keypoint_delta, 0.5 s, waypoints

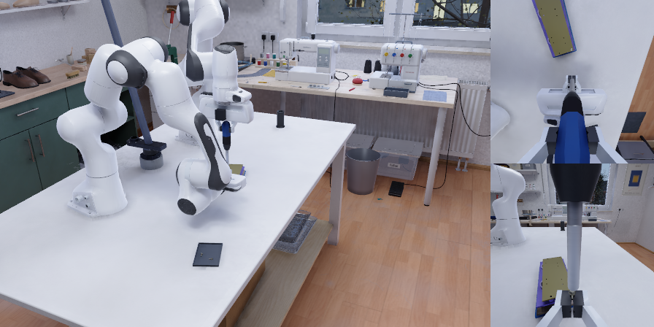R -85 724 1509, 43 0 90, 90 0 -43, 2. L -80 554 1514, -2 100 -2, 91 1 -42, 28. Camera 1587, -1 42 91, 100 2 0

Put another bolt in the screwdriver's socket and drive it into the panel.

R500500500504500498496500502 L500486500474500512525501489
